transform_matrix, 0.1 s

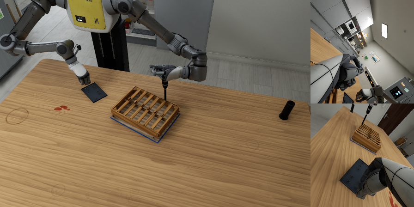R 425 72 815, -10 -8 -99, 48 87 -12, 0, tips 18 41 123, 19 61 124, 7 47 80, -11 43 71. L 446 499 1046, -30 -95 12, -95 30 -4, 0, tips 25 -82 121, 26 -86 103, 5 -34 64, -12 -33 59. Base. Camera 1395 764 1816, -66 -18 -73, -25 97 -1
right matrix: -0.874 0.477 -0.096 0.425 0.485 0.871 -0.082 0.072 0.044 -0.118 -0.992 0.815; gripper: 0.000; thumb: 0.018 0.041 0.123; index: 0.019 0.061 0.124; middle: 0.007 0.047 0.080; ring: -0.011 0.043 0.071
left matrix: 0.001 -0.953 -0.302 0.446 0.121 0.300 -0.946 0.499 0.993 -0.035 0.116 1.046; gripper: 0.000; thumb: 0.025 -0.082 0.121; index: 0.026 -0.086 0.103; middle: 0.005 -0.034 0.064; ring: -0.012 -0.033 0.059
base: 0.000 0.000 0.000

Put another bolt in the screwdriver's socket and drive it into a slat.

right matrix: -0.873 0.477 -0.096 0.425 0.485 0.871 -0.082 0.073 0.044 -0.118 -0.992 0.815; index: 0.019 0.060 0.124
left matrix: 0.009 -0.954 -0.300 0.446 0.134 0.299 -0.945 0.500 0.991 -0.032 0.130 1.044; thumb: 0.028 -0.095 0.110; index: 0.025 -0.079 0.103; middle: 0.005 -0.039 0.060; ring: -0.012 -0.035 0.056
